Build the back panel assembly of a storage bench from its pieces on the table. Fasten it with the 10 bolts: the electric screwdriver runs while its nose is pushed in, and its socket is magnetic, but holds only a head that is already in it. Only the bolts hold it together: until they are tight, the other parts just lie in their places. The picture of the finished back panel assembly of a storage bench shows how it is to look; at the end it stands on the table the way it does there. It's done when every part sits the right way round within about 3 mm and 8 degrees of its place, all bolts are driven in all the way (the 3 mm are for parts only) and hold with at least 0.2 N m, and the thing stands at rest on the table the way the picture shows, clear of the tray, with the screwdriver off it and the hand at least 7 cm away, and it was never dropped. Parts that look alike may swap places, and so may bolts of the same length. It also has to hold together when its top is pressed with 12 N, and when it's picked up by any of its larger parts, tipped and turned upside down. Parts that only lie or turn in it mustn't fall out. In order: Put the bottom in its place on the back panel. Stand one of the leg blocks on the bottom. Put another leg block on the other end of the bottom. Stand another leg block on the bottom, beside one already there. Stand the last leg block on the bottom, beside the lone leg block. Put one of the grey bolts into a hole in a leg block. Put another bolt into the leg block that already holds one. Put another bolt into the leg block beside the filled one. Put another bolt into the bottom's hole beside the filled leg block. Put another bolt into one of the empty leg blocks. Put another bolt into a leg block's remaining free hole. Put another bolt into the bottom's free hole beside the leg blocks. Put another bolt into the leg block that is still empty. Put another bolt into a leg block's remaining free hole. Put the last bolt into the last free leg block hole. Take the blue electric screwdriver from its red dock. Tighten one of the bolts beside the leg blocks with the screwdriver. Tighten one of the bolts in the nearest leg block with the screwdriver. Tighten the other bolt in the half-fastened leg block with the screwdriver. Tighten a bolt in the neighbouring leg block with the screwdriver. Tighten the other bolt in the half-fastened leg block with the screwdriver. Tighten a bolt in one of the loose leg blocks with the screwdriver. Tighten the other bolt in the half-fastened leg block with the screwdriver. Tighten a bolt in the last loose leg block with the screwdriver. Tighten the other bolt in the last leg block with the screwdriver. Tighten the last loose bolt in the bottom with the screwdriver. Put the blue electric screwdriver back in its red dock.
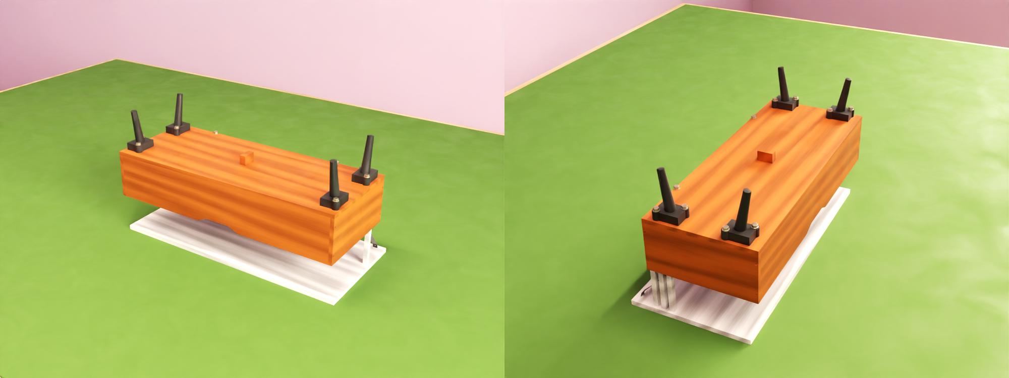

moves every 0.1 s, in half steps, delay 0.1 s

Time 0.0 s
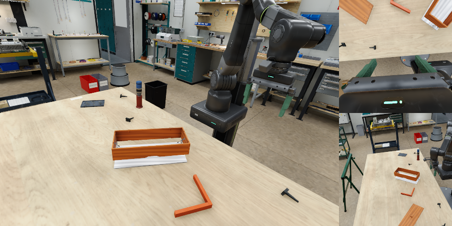C528 R583561383500600500430500571110e586467468

R499498503
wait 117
R496506495500502500460
R489518483500506500460
R481534464500510500460
R473550448500516500500
R467560438500520500460
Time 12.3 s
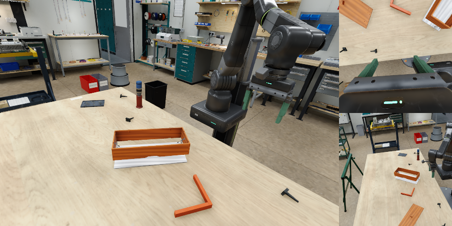C528 R581567377500600500434500575091e586468462

R465562432498520501460
R462562431498522501462
R460562431498522501500
R460564431498522501500
R462568431498522501500
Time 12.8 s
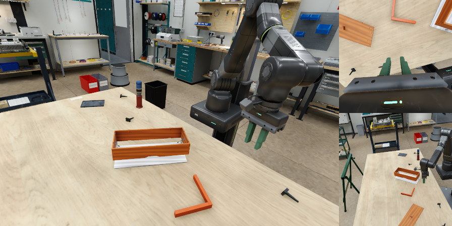C528 R571584358500600500451500587026e584478439

R462570431498522501500
R462568431497522499500
R463566433497522499500
R461566433498522501500
R460566431498522501500
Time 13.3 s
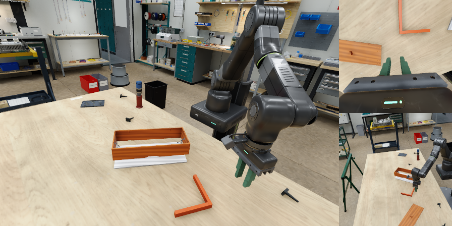C528 R560603339501600500470500595026e580496418

R462564431498520501500
R467558438498518501500
R472548451498516501500
R479532465498512501500
R488518479500508500500
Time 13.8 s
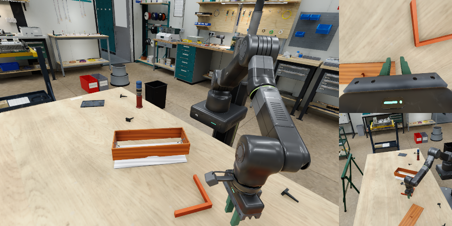C528 R551620321500600500488500599026e574519400

R494508489
hold
R499498503498500501500
hold
hold
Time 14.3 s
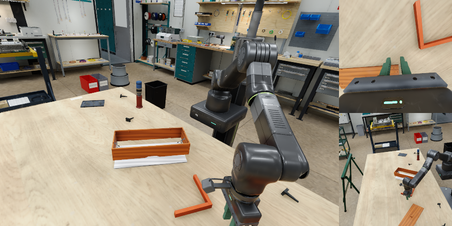C528 R550621319500600500490500599026e573522399

B500502500
B500510500
B500524500
B500539500
B500550500
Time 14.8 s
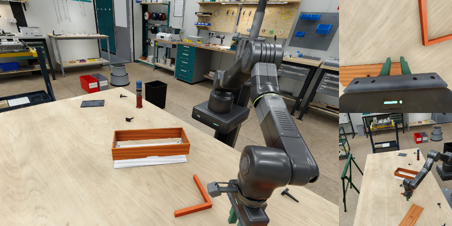C528 R554621315500600499490501599026e577522396

B500556500
B500557500
B500554500
B499547500
B499536500
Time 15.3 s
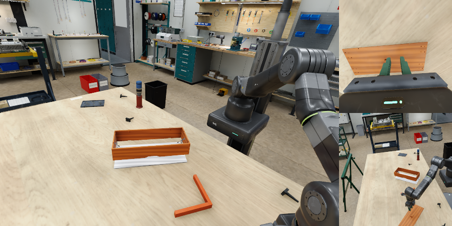C528 R576622293500600500490500599026e597522375

B500522500
hold
hold
hold
hold
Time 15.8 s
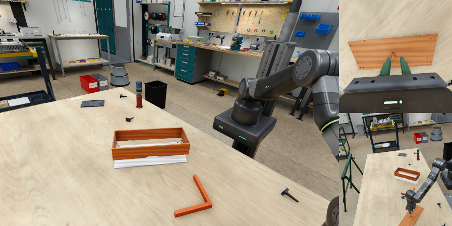C528 R580621288500600500490500599026e604521368

hold
hold
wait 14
R501500502
R502514499
R505530496
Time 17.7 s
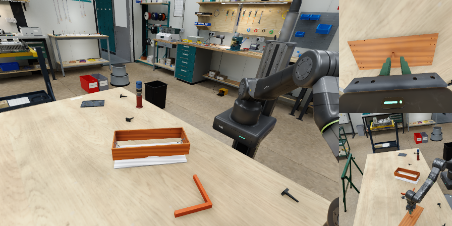C528 R581622288500600500490500599026e605523367

R508542493502500499500
R508544493
R505540496
R500530500
R499514503
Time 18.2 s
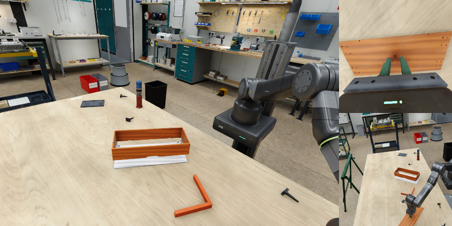C528 R582632286500600501490499599026e605530364

R499504503
R501498502
R501498502500500500474
hold
hold
hold
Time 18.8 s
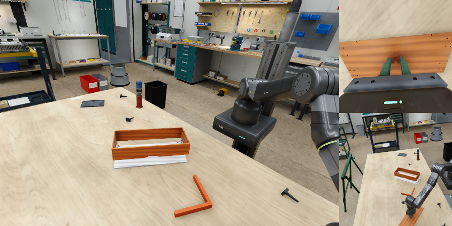C528 R582635286500600501490499599015e605532363

hold
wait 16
R499492504
R495476508500502500500
R486460520500508500500
R470456547500516500500
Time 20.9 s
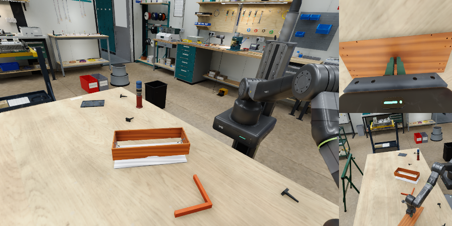C528 R582632287500600501491499600007e605530364

R456462571500524500500
R446466586500528500500
R445468590500528500500
R445468590500528500500
R445468588500528500500
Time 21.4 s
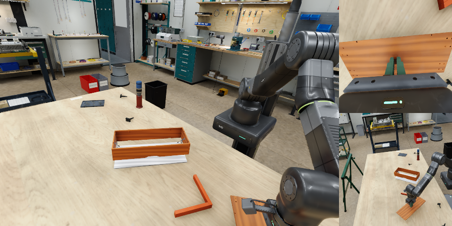C528 R567622309501600500517500598007e596508377

R444468586500528500500
R443468584501528502500
R444468586503528501500
R445468588502528499500
R447466587500530500500
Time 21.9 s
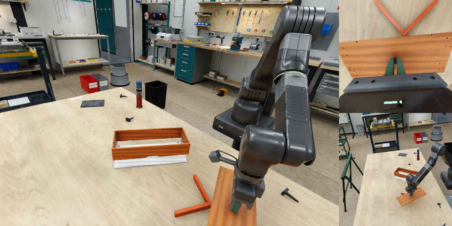C528 R553615330501600500541500591007e590497388

R447466589500530500500
R447466589500528500500
R445468590500528500500
R447472587501528502500
R447472587501528502500
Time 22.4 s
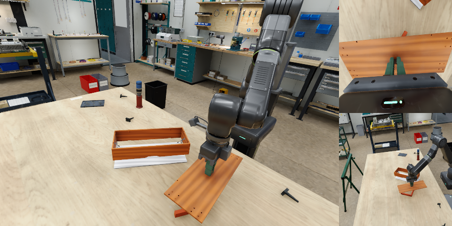C528 R538606354501600499564500577007e583486404

R446472586502528499500
R446470586502528499500
R446472586501528502500
R447474589501530502500
R445480590500530500500
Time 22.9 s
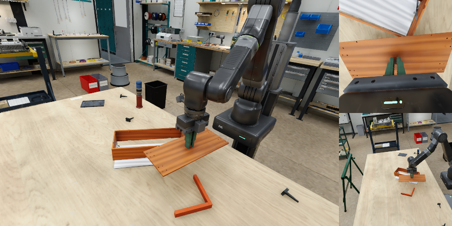C528 R522598380500600499584500554007e577478421

R446486592500530500500
R448494591500528500500
R449500589502528499500
R450508580503528501500
R455512569501524502500
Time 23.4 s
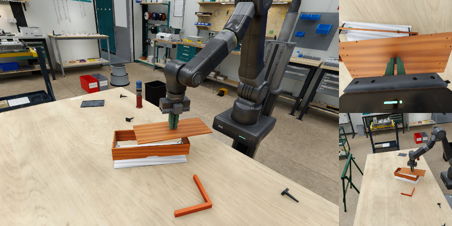C528 R508597402501600499595499531007e572477430

R467512550500516500500
R479510531500510500500
R492504513
R499498504501502502500
hold
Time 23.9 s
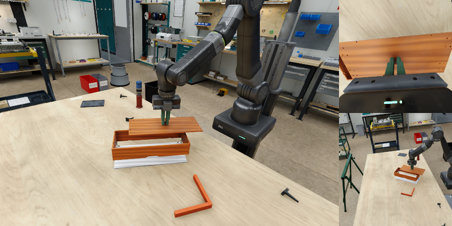C528 R501600411501600499598499520007e566479433

hold
hold
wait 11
R494500496
R482504485
R467508474
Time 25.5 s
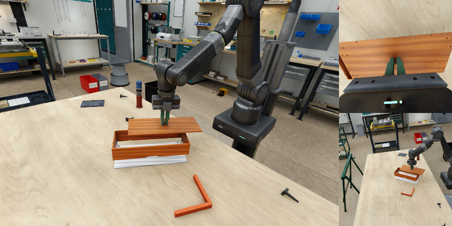C528 R500600410500600499598500520007e565479433

R458510466499500498500
R457508462
R459508464
R469508473
R484510486
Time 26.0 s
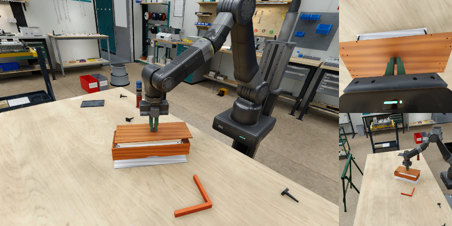C528 R488604401502600499598498520007e556488426

R496508495
R501506497
R502504499
R503504501
R503504501
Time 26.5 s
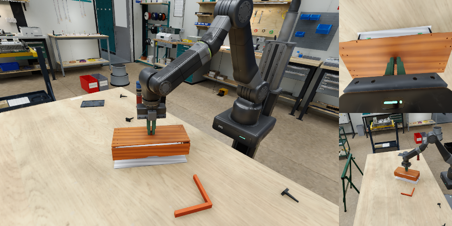C528 R487606400501600499598499520007e554489425

hold
R503504501
R503506501
R503506501
R502508499499500498500
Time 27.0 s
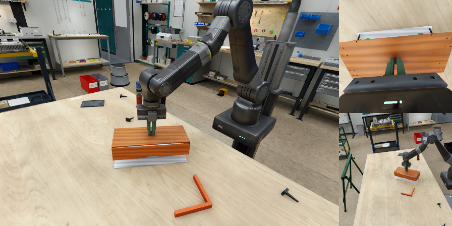C528 R487607400501600499598499520007e554489425

R500508500
R497508499
hold
R497508499
R498508501
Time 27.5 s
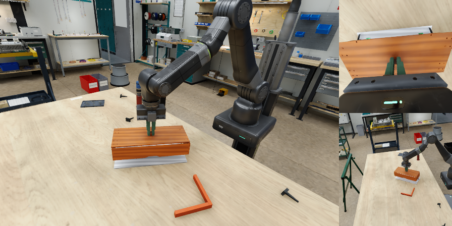C528 R487607400502600499598499520007e553490424

R501508502
hold
R503508503
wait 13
R506508504
R505508502
R507508502
R506508500
hold
R504508499
R502508499
R500508500
hold
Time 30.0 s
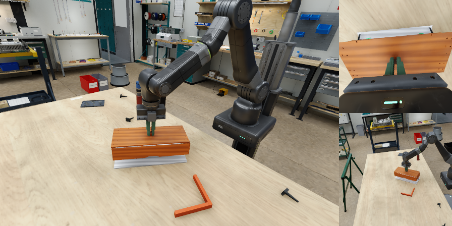C528 R487607400501600499598499520007e554490424

R501508502
hold
R503506501
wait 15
R501506502
R500508500500498500500
hold
hold
R502508499
hold
R504506499
R504506501
R507506502
R505506502
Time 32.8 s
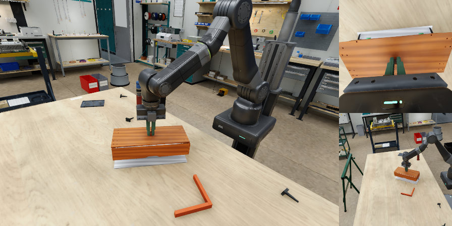C528 R487607400501600499598499520007e554490424

R504506505
R503506503
R503506501499500498500
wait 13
R503506503
R503506503500502500500
hold
R505506502
R504506501
hold
hold
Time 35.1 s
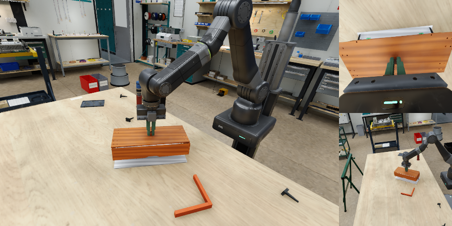C528 R487607400501600499598499520007e554490425

R503506501
R501506502
R500506500
R498506501
R499506503
hold
R503504503501498497500
R505504502
